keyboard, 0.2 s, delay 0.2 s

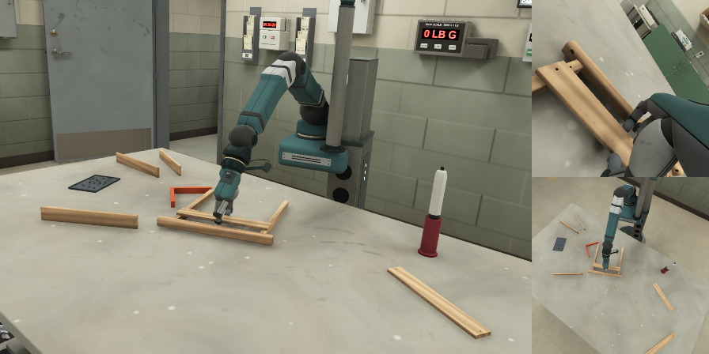R -87 485 1158, -12 99 3, -27 0 -96, 22, tips 17 22 106, 17 73 107, 6 45 63. Base. Camera 501, 2 29 96, 100 -6 0

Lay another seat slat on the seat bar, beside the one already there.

> d1 r3 w1 z5 thumb 0 -1 0 middle 0 -1 6
